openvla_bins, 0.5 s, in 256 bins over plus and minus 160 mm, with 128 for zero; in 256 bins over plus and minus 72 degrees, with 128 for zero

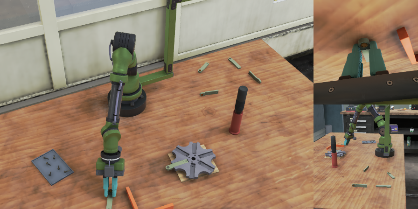R -165 313 1531, -3 97 25, 100 4 -1, 17. Camera 1290, 3 -73 -68

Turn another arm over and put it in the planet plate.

130 115 117 130 128 128 39
